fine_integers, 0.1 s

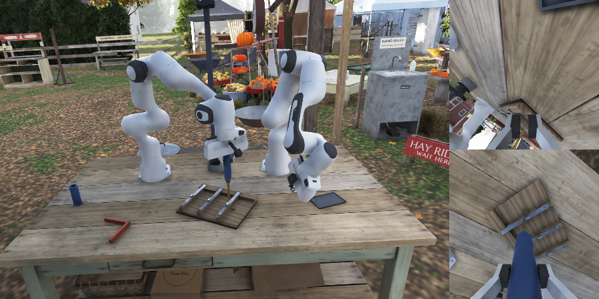R 446 69 254, 1 1 -100, 50 -87 0, 32. L 433 360 98, -41 -42 -81, 86 12 -50, 9. Camera 1645 69 798, -93 -1 -38, 1 100 -5
44609,6874,25383,-30315,-8072,-148,3212,43268,36034,9845,-18020,-23051,9514,925

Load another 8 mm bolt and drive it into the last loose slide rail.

44603,6866,25497,-30320,-8072,-157,0,42809,37521,9517,-21578,-21609,8481,963
